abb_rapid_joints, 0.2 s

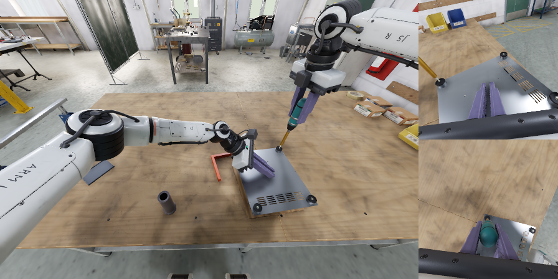R joints 110 40 -102 75 -83 97 -72, 553 -307 265, 4 -13 -99, -97 -26 0, 33. L joints 83 0 -110 66 -34 36 -73, 432 -227 97, -20 -77 -61, -97 25 0, 9. Torso joints 341. Base. Head 0 45. Camera 151 0 553, 71 0 -71, 0 -100 0
T_ROB_R: MoveAbsJ [110.3,39.9,-102.1,75.0,-82.6,97.4,-71.6], vmax, fine, tool0;
T_ROB_R: g_MoveTo 33.0;
T_ROB_L: MoveAbsJ [82.9,0.0,-109.8,66.4,-34.2,36.0,-73.4], vmax, fine, tool0;
T_ROB_L: g_MoveTo 9.0;
Set_torso [341.4];
Set_base [0.0,0.0,0.0];
Set_head [0.0,45.1];

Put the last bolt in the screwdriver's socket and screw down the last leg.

T_ROB_R: MoveAbsJ [110.1,39.8,-102.1,74.8,-82.7,97.3,-71.7], vmax, fine, tool0;
T_ROB_R: g_MoveTo 0.4;
T_ROB_L: MoveAbsJ [82.7,-0.3,-110.3,66.1,-34.5,36.1,-73.2], vmax, fine, tool0;
T_ROB_L: g_MoveTo 9.5;
Set_base [0.1,-0.1,0.0];
